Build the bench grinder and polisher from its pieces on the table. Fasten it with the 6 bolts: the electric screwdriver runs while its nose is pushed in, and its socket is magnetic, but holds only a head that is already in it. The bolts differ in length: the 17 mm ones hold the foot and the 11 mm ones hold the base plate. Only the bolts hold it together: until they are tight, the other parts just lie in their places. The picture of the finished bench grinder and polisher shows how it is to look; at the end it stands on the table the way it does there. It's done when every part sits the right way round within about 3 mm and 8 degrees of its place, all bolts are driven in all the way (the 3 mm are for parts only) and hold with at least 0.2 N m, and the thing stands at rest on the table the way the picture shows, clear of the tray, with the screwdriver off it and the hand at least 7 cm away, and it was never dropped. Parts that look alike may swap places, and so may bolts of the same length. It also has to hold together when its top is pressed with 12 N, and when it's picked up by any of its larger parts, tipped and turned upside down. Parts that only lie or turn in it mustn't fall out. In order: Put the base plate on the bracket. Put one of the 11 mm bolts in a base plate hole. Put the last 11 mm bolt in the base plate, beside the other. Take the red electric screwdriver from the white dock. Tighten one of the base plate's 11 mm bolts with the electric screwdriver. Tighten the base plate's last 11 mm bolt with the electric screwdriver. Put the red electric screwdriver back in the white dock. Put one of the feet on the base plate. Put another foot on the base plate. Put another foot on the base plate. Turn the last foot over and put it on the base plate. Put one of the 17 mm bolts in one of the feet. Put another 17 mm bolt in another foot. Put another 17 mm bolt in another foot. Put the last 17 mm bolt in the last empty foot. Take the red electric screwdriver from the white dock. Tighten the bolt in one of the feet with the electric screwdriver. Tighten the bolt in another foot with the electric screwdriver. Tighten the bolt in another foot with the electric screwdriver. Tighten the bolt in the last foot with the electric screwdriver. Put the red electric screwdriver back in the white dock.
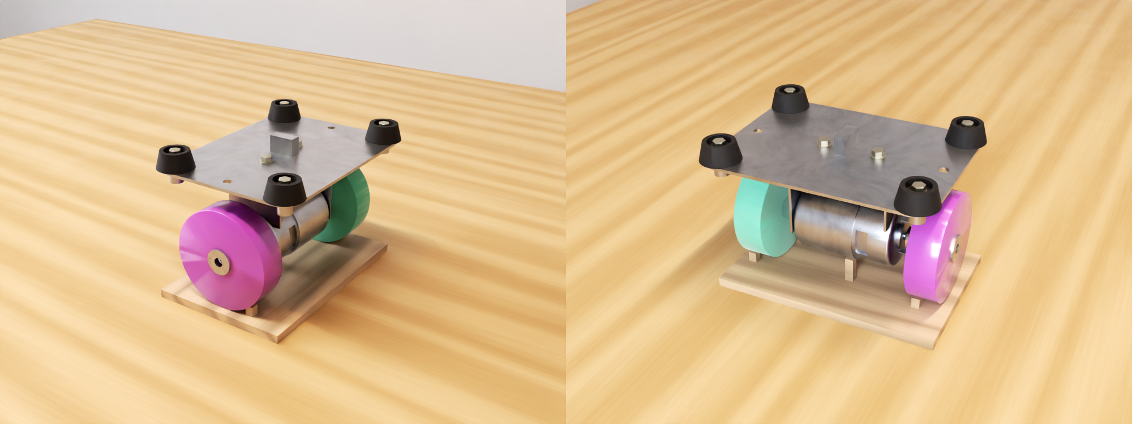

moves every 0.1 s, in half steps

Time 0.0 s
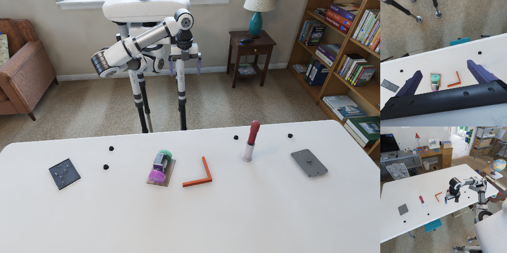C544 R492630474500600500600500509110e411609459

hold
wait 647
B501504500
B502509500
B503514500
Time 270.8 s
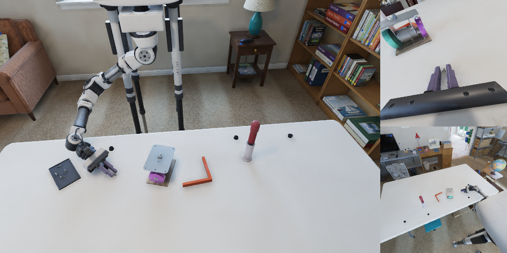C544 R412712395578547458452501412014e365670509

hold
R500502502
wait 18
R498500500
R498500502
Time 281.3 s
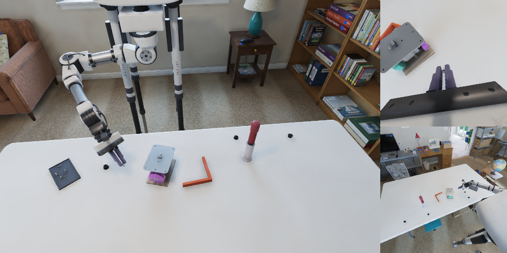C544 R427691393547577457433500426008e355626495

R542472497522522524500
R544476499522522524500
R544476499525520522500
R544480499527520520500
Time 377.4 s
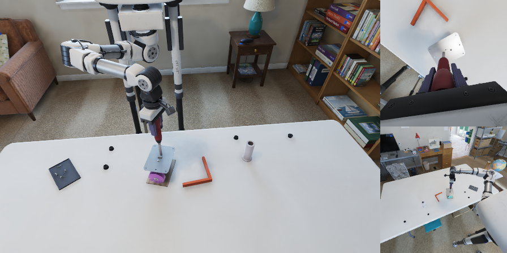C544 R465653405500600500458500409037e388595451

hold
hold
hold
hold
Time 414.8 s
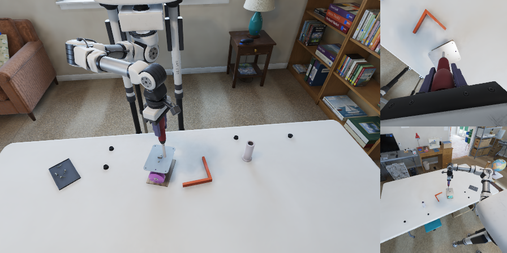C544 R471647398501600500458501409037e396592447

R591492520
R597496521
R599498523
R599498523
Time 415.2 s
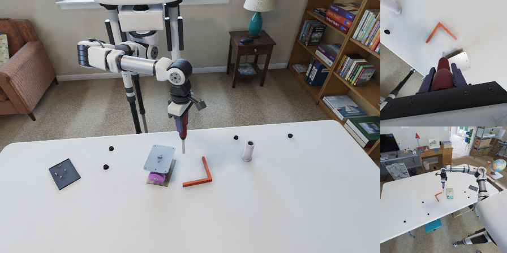C544 R493646403500600501458501409037e411590440

R597496521
R599496521
R599496523
R599498523
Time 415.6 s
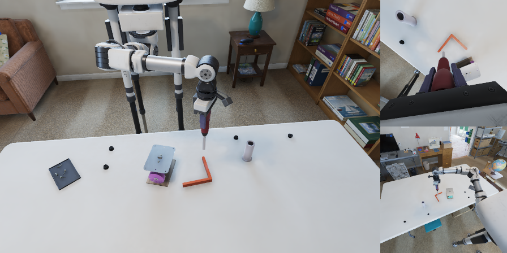C544 R515646407500600501458501409037e429590435

R599498523
R599496523
R597496523
R599496521
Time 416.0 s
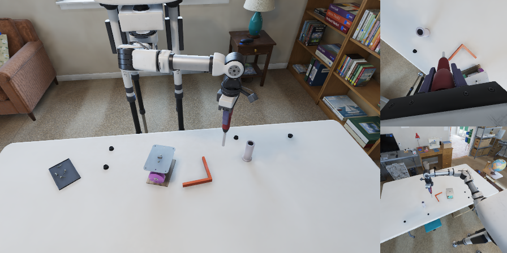C544 R536645412500600501458501409037e449591434

R597498521
R595500521
R587506520
R575514517
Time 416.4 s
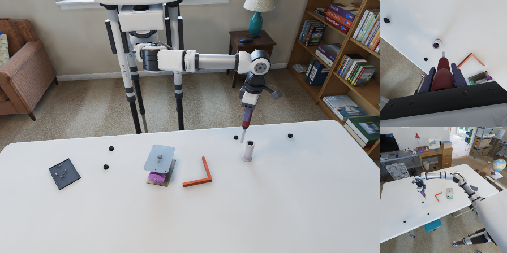C544 R557646417500600501458501409037e469593437

R555524512
R536538508
R518550503
R508558501
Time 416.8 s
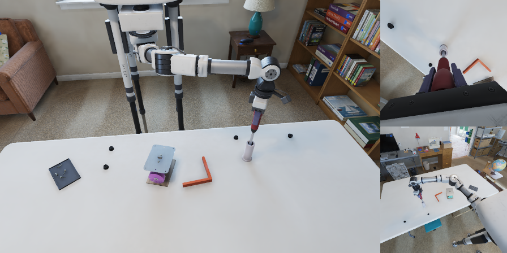C544 R566654419501600500458501409037e478599439

R502560500
R500556500
R500548500
R500540500
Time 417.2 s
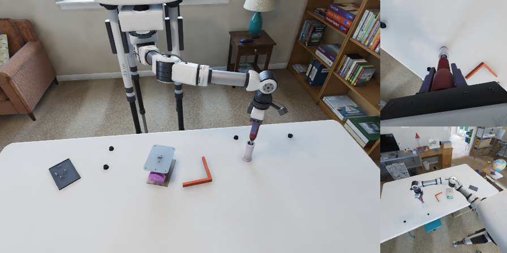C544 R566667418501600500458501409037e478605437

R500532502
R500522502
R498514502
R498510500
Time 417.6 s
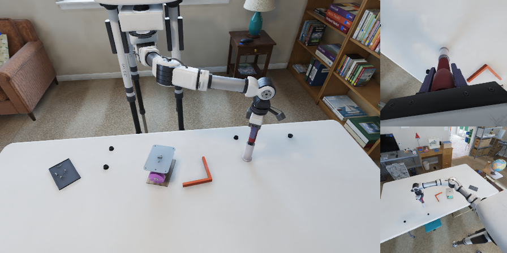C544 R566673419501600500458501409037e478607437

R500506498
R500504500
hold
R500500500
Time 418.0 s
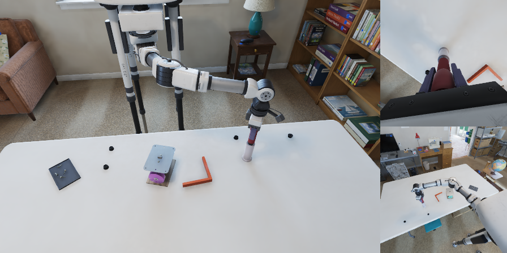C544 R566674419501600500458500409037e478608437

hold
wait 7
R500500500500500500519
hold
hold
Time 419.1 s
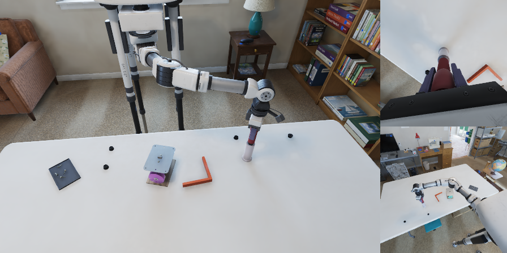C544 R566675419500600500458500409037e478608437

hold
hold
hold
hold
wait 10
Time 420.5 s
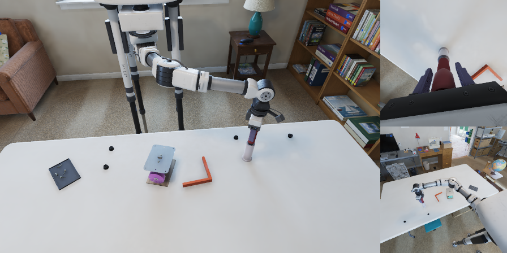C544 R566675419500600500458500409056e478608437

R500496500
R500486500
R500474500
R500460500
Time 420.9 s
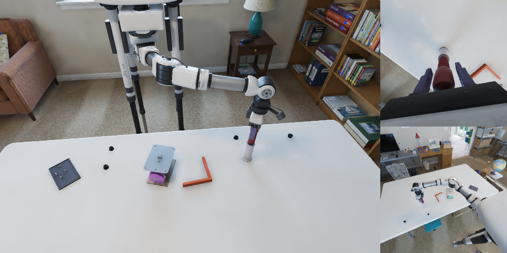C544 R566671418500600500458500409056e478607437

R500446500
R502436500
R500434502
R500440502
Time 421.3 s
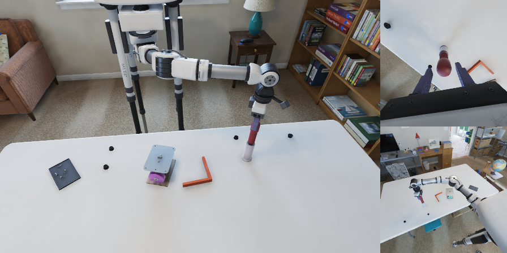C544 R566657419501600500458500409056e478601438

R500454500
R500470500
R500484500
R500492498
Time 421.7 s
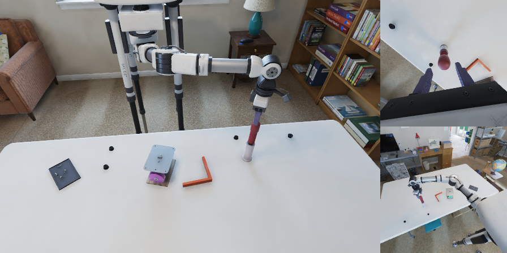C544 R566651419500600500458500409056e478597440

hold
R500500500
hold
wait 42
R500498500
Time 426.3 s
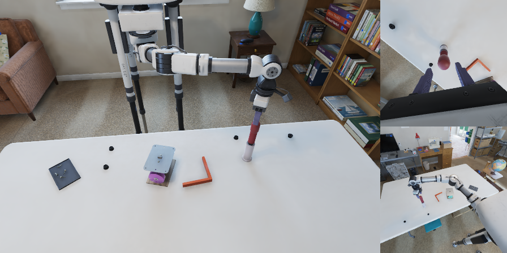C544 R566651419500600500458500409056e478597440

R500496500
R496492502500498500500
R492490505500494500500
R483494509500488500500
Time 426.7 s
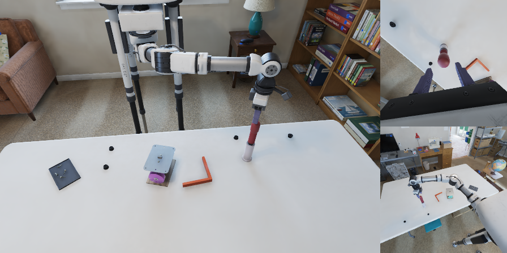C544 R565649419500600500461500408056e477596439

R475500516500482500500
R464512522500474500500
R458524527500468500492
R458534533500466500500
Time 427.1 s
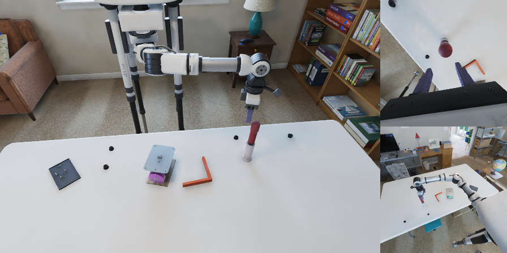C544 R557653425501600500481500402056e468596436

R461540535502464500500
R469544536502462500500
R477546539500462500500
R487548541500462500500
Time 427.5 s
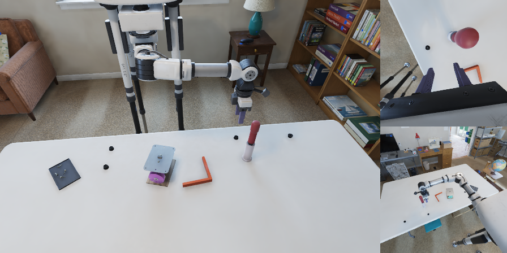C544 R551662433501600500509500400048e460599433

R495552544500464502500
R505560546502464502500
R513564547502464500500
R519572545500466500500
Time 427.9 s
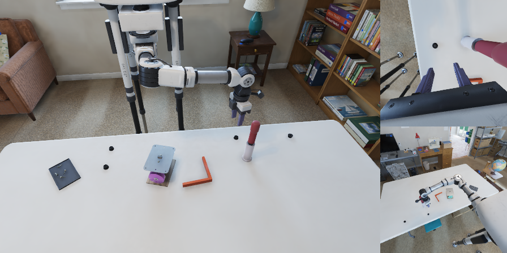C544 R552676443500600501536501407048e462606432

R523580542500468500500
R524586536500474500500
R520590529500480500500
R514586523500484498500
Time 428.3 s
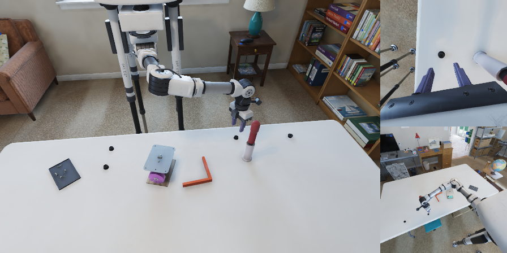C544 R557695450499600501553501415048e470615433

R509578517500488498500
R505560510500492500500
R504540506500496500500
R502522502
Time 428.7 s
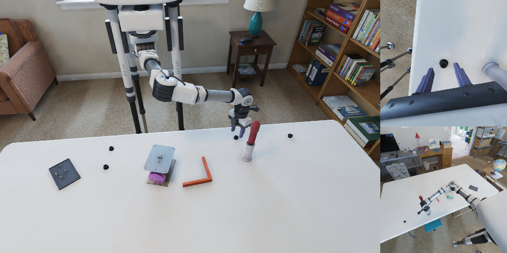C544 R558707452500600501557501418048e473623434

R502510500
hold
hold
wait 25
R500502500500500500487
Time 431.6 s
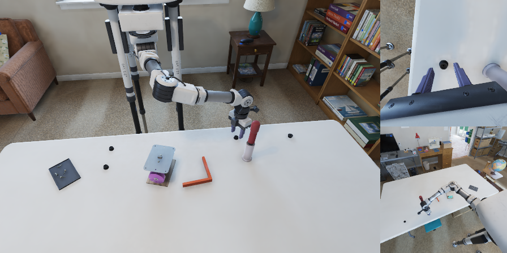C544 R558707452500600501557501418048e473623434

R498504500
R498508500
R500514500
R500518500
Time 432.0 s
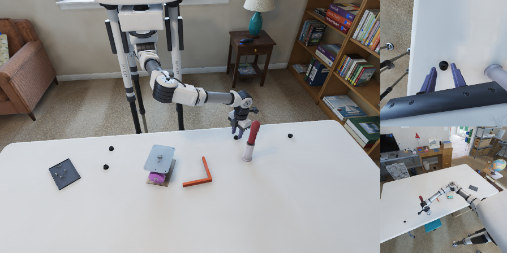C544 R558710452500600501557501418035e473624434

R500520502
R500518500
R500512500
R500508500
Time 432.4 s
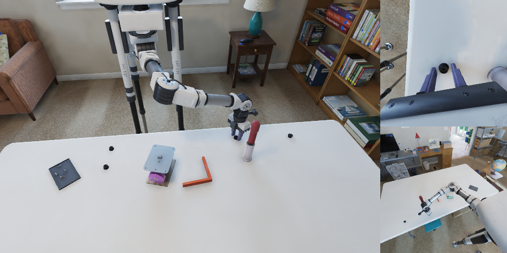C544 R558713452500600501557501418035e474626434

hold
R500502500
R500502500
hold
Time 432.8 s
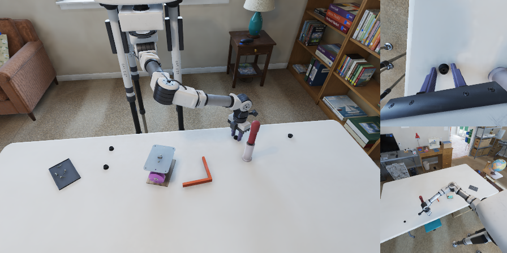C544 R558713452500600501557501418035e474627434

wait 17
R500500500500500500465
hold
hold
hold
hold
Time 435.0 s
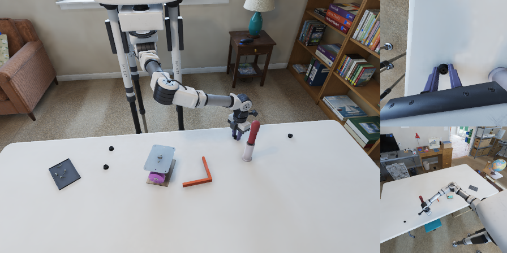C544 R558713452500600501557501418023e474627434

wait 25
R500500500
R500498500
R494490498
R488482495500504500500
R475474490500508500500
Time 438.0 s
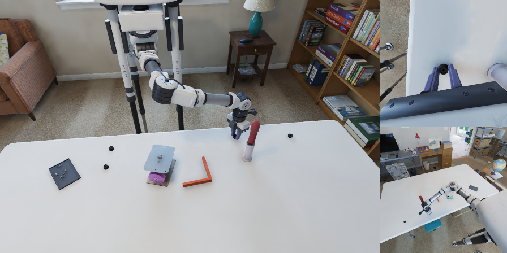C544 R557711452500600501556501417023e472625434

R457468485500512500500
R439464480500518500500
R424460475500522500500
R414462470502524500500
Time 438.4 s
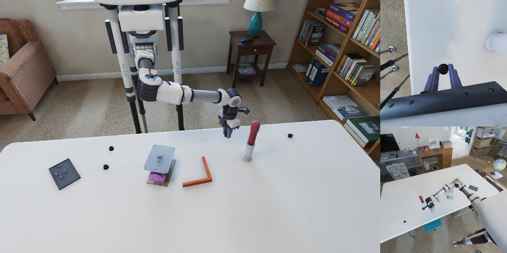C544 R542703447501600500543500410023e459619430

R410464470502526502500
R410466470502528502500
R410468470500528500500
R406470469500528500500
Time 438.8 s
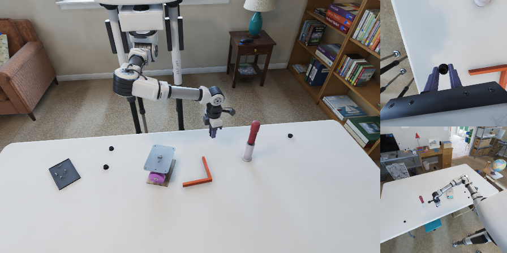C544 R522695440501600501523500403023e438612429

R404472469500528502500
R406474469500528502500
R406478469502528502500
R404482467502528500500
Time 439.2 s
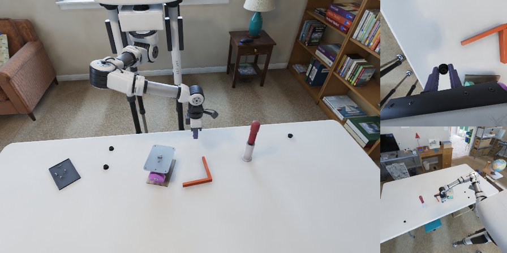C544 R501690433500600501502501400023e417606433

R404484467500528500500
R404486469500528500500
R404488469500528502500
R404492469500528502500
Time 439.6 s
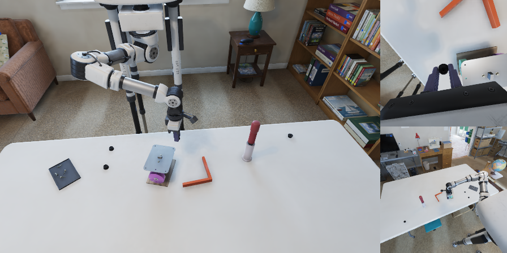C544 R480687427501600501481501402023e397603443

R404494467500528500500
R410496468500526500500
R422500473500522500500
R439504478500518502500
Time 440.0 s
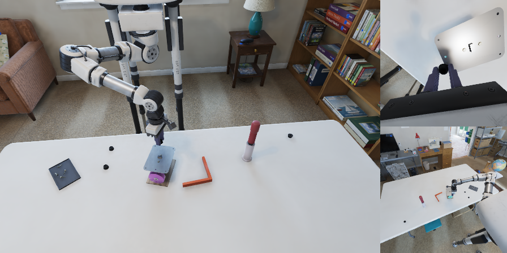C544 R462687420501600501463501407023e383601454

R459508485500512502500
R476508492500508500500
R488506497
R496506498
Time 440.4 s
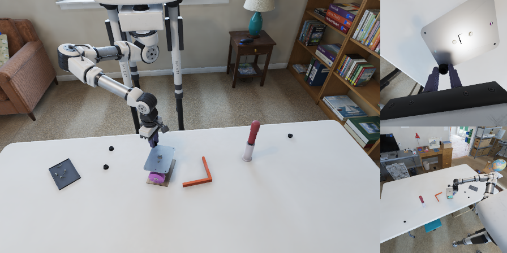C544 R457688419501600501458501409023e380601457

hold
hold
R502500500
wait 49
R500502500502500500500
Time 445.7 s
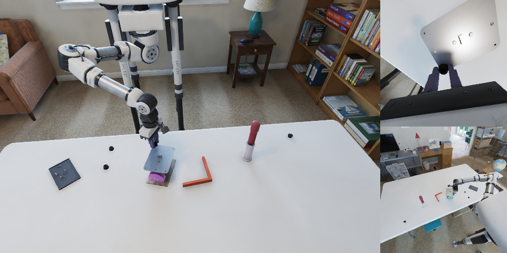C544 R457688418501600501458501409023e380601457

R500504500
R500506500
R500506500
hold
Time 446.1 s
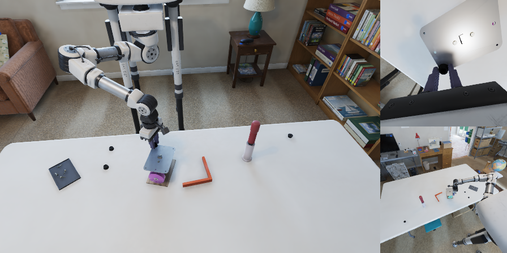C544 R457690419501600502458502409023e380602456

R500502500
R500502500
hold
R500502500
